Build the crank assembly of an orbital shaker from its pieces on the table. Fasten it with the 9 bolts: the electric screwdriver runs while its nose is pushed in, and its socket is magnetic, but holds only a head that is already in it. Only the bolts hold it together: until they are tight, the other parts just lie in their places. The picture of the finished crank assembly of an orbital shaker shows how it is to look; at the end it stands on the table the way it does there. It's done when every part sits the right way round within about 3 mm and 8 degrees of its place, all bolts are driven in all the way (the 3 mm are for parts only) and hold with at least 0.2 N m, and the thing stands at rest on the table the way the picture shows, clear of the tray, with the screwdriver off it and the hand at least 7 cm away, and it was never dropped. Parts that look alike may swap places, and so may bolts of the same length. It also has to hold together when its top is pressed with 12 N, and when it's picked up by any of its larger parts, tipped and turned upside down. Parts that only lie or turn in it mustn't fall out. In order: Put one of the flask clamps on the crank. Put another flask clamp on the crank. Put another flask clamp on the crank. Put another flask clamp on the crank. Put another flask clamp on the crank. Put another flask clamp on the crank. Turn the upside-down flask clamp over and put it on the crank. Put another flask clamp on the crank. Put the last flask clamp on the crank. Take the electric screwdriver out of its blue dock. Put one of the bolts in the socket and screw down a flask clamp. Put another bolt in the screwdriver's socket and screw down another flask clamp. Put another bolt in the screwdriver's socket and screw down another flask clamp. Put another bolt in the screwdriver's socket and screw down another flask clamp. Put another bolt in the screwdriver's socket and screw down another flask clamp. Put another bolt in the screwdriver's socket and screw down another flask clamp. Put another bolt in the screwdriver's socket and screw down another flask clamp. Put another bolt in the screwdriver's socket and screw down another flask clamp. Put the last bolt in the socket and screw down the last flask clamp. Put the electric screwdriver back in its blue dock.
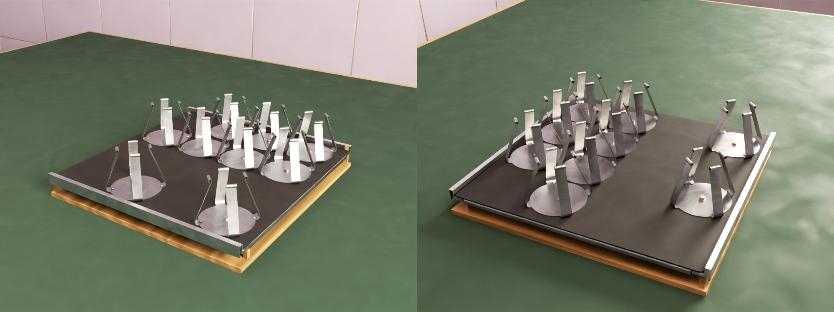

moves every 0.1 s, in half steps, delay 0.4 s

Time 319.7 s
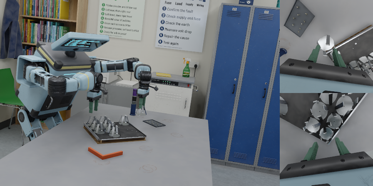C512 R445640715501600500468501405057e402592651 L521634748500600501465501406042e499570821

L475500417498498500500
L481498439
L487498458500498498500
L492500479
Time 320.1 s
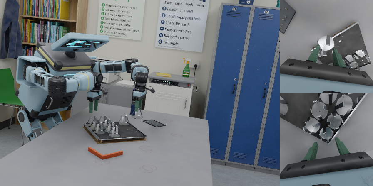C512 R445640715501600500468501405057e402592651 L515634725499600501467501406042e497570799

hold
L500500500
hold
hold
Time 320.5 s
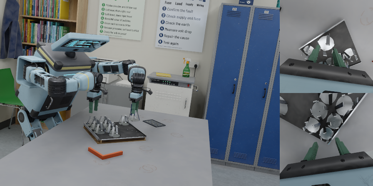C512 R445640715501600500468501405057e402592651 L510634712499600501468501405042e493571785

hold
hold
hold
hold
hold
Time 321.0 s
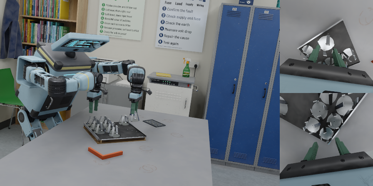C512 R445640715501600500468501405057e402592651 L510634710500600501468501405042e493572784

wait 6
L500504500
L500510500
L502522500
L502532498
L502542498498500500500e500514496
L500548498
L498544498
L496544500
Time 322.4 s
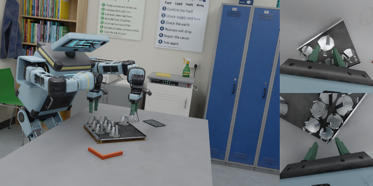C512 R445640715501600500468501405057e402592651 L510636710500600501468501405043e493573784

L500522498
L500512500
hold
L500502500
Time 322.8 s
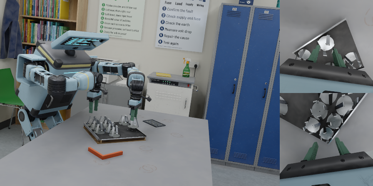C512 R445640715501600500468501405057e402591651 L510646710500600500468500405042e493577783

hold
hold
hold
hold
